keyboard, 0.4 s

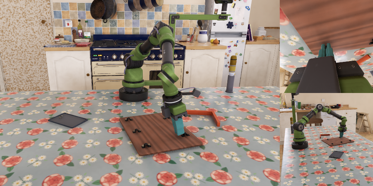R 151 396 772, 24 97 8, -31 0 95, 6. Camera 433, 0 31 95, 100 -1 0

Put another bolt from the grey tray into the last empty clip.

> d3 f6 w1 x6
